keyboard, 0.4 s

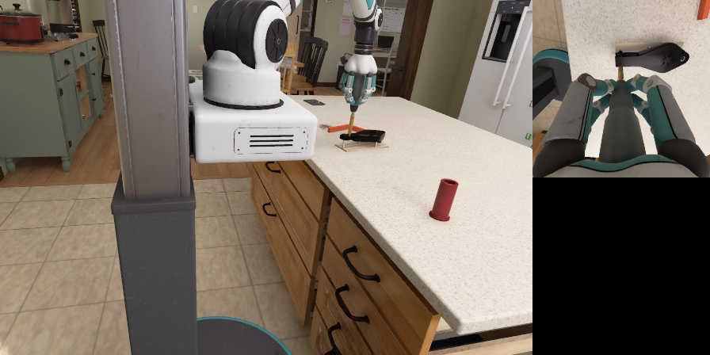R 321 241 1206, 2 100 0, 87 -1 -50, 23, tips 0 -23 146, 21 -7 146, 11 15 146, -10 13 145, -18 -7 146. Base. Camera 1184, 3 41 91, 100 -6 0

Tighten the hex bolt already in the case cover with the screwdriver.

> r1 x15
